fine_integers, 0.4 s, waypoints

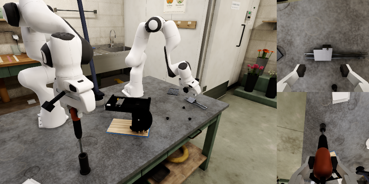R 564 -373 318, 0 -1 -100, -97 -26 0, 34. L 477 607 96, 8 48 -87, 99 -16 0, 74. Camera 1133 -550 649, -69 60 -41, 65 76 2
56416,-37271,31760,24884,-19110,69,3400,47705,60746,9648,-21030,-17888,-5449,7424

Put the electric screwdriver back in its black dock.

56493,-37035,30444,24889,-19110,69,0,47700,60738,9681,-21033,-17885,-5451,7424
